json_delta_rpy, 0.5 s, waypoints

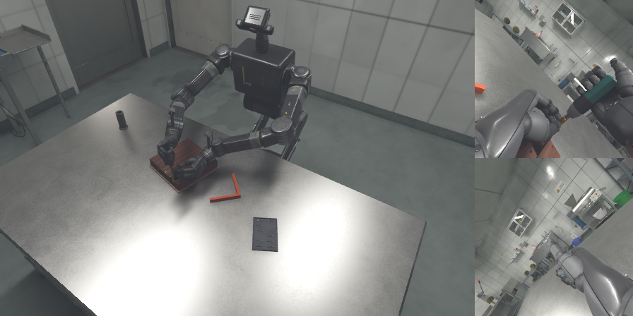R 754 45 227, 30 95 0, 95 -30 3, 0, tips 67 94 80, 22 43 69, 5 42 68, -12 41 67, -29 45 69. L 726 -9 100, 69 -71 -14, -72 -69 0, 0, tips 15 -41 123, 23 -52 124, 6 -53 124, -10 -42 59, -22 -41 53. Base. Camera 1378 736 1059, -61 -40 -68, -56 83 1

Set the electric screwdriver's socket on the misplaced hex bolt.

{"right": {"position": {"x": -1.1, "y": 1.9, "z": -0.2}, "rotation": {"roll": 0.9, "pitch": 0.8, "yaw": -0.4}, "thumb": {"thumb_x": -3.7, "thumb_y": 1.7, "thumb_z": -0.2}, "index": {"index_x": 0.7, "index_y": 0.5, "index_z": -3.1}, "middle": {"middle_x": 0.2, "middle_y": 1.1, "middle_z": -2.8}, "ring": {"ring_x": 0.0, "ring_y": 0.3, "ring_z": -2.4}, "little": {"little_x": 0.0, "little_y": 0.0, "little_z": -0.5}}, "left": {"position": {"x": 1.9, "y": -1.9, "z": 0.1}, "rotation": {"roll": 0.0, "pitch": 0.1, "yaw": 3.6}, "thumb": {"thumb_x": 0.1, "thumb_y": -2.0, "thumb_z": -1.0}, "index": {"index_x": -0.5, "index_y": 2.0, "index_z": -0.6}, "middle": {"middle_x": -0.3, "middle_y": 0.5, "middle_z": -0.9}, "ring": {"ring_x": -0.1, "ring_y": -0.1, "ring_z": 0.0}, "little": {"little_x": 0.2, "little_y": 0.2, "little_z": -0.7}}}
